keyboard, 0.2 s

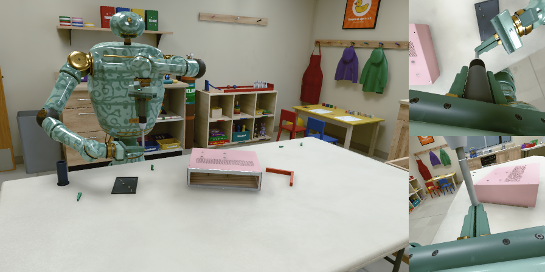R -260 465 1263, 86 10 50, 50 0 -87, 2. L -250 307 1271, -1 100 -1, -96 0 30, 33. Base. Camera 600, 1 30 95, 100 -4 0

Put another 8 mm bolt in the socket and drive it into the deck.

R> z2 L> x33
